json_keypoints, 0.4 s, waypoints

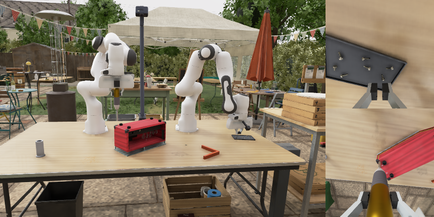R 440 -171 1106, -3 0 -100, -11 99 0, 34. L 277 691 801, -6 -1 -100, 16 -99 0, 8. Camera 1767 -82 1281, -97 14 -19, 13 99 2
{"right": {"points": [443.0, -170.0, 1226.4, 442.8, -197.3, 1106.5, 436.8, -143.9, 1106.4]}, "left": {"points": [284.6, 692.2, 921.2, 279.5, 677.3, 801.5, 275.0, 704.8, 801.5]}}

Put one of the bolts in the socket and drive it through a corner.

{"right": {"points": [443.3, -170.1, 1227.4, 442.3, -192.4, 1107.5, 437.4, -148.9, 1107.4]}, "left": {"points": [280.0, 712.7, 926.9, 269.9, 700.9, 807.0, 279.1, 728.4, 807.0]}}
